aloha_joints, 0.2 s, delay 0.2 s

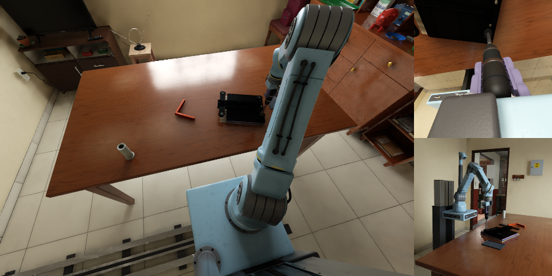R joints 30 37 -2 96 -12 54 -48, 521 -278 206, 1 0 -100, 0 -100 0, 33. Torso joints 536. Base. Camera 7 168 750, 52 -13 -84, -24 -97 0
[0.517, 0.640, -0.039, 1.680, -0.212, 0.947, -0.830, 0.46, 0.536, 0.000, 0.000, 0.000]

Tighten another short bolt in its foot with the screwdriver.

[0.520, 0.646, -0.037, 1.685, -0.207, 0.935, -0.830, 0.00, 0.536, 0.000, 0.000, 0.000]
